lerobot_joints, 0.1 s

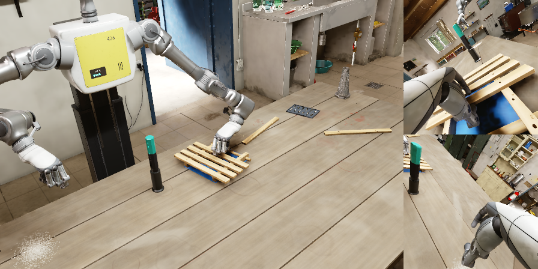R joints 15 85 -28 126 64 -46 24, 542 -401 202, 0 0 -100, 90 43 0, 26, tips 15 21 122, 17 79 124, 7 47 80, -11 43 71. L joints 16 39 -15 99 85 -73 -55, 559 250 31, 2 -24 -97, -23 94 -24, 15, tips 16 -29 122, 17 -73 124, 7 -47 79, -11 -44 70. Torso joints 752. Base. Camera 1571 -540 876, -71 49 -50, 60 79 -7
{"right_j1.pos": 15.2, "right_j2.pos": 85.4, "right_j3.pos": -28.4, "right_j4.pos": 126.0, "right_j5.pos": 63.9, "right_j6.pos": -46.1, "right_j7.pos": 24.2, "right_grip.pos": 25, "right_thumb_x.pos": 14.9, "right_thumb_y.pos": 21.4, "right_thumb_z.pos": 122.1, "right_index_x.pos": 17.0, "right_index_y.pos": 79.3, "right_index_z.pos": 123.8, "right_middle_x.pos": 6.9, "right_middle_y.pos": 47.4, "right_middle_z.pos": 80.1, "right_ring_x.pos": -10.7, "right_ring_y.pos": 43.2, "right_ring_z.pos": 71.3, "left_j1.pos": 16.1, "left_j2.pos": 39.4, "left_j3.pos": -15.1, "left_j4.pos": 98.9, "left_j5.pos": 85.2, "left_j6.pos": -72.9, "left_j7.pos": -55.5, "left_grip.pos": 14, "left_thumb_x.pos": 16.2, "left_thumb_y.pos": -28.9, "left_thumb_z.pos": 121.6, "left_index_x.pos": 17.5, "left_index_y.pos": -73.0, "left_index_z.pos": 123.6, "left_middle_x.pos": 6.9, "left_middle_y.pos": -47.2, "left_middle_z.pos": 78.7, "left_ring_x.pos": -11.0, "left_ring_y.pos": -43.6, "left_ring_z.pos": 70.1, "t1.pos": 752.4, "forward.pos": 0.0, "left.pos": 0.0, "turn_left.pos": 0.0}

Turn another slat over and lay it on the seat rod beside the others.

{"right_j1.pos": 15.2, "right_j2.pos": 85.4, "right_j3.pos": -28.4, "right_j4.pos": 126.0, "right_j5.pos": 63.9, "right_j6.pos": -46.1, "right_j7.pos": 24.2, "right_grip.pos": 25, "right_thumb_x.pos": 14.4, "right_thumb_y.pos": 20.7, "right_thumb_z.pos": 122.4, "right_index_x.pos": 16.6, "right_index_y.pos": 79.6, "right_index_z.pos": 123.8, "right_middle_x.pos": 6.9, "right_middle_y.pos": 47.4, "right_middle_z.pos": 80.2, "right_ring_x.pos": -10.7, "right_ring_y.pos": 43.2, "right_ring_z.pos": 71.4, "left_j1.pos": 16.1, "left_j2.pos": 39.5, "left_j3.pos": -15.0, "left_j4.pos": 99.3, "left_j5.pos": 85.2, "left_j6.pos": -73.0, "left_j7.pos": -55.1, "left_grip.pos": 15, "left_thumb_x.pos": 16.5, "left_thumb_y.pos": -28.5, "left_thumb_z.pos": 121.7, "left_index_x.pos": 17.4, "left_index_y.pos": -72.8, "left_index_z.pos": 123.6, "left_middle_x.pos": 6.9, "left_middle_y.pos": -47.4, "left_middle_z.pos": 79.1, "left_ring_x.pos": -11.0, "left_ring_y.pos": -43.7, "left_ring_z.pos": 70.5, "t1.pos": 752.4, "forward.pos": 0.0, "left.pos": 0.1, "turn_left.pos": 0.0}
